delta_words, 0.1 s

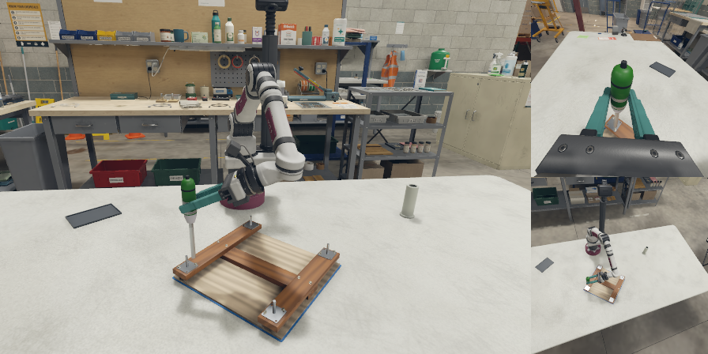R -168 317 641, -91 41 4, 4 0 100, 31. Camera 1278, 1 36 93, 100 -2 0

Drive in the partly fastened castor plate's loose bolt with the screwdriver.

R right 3 down 7 away 2 tipaway 0 close 31
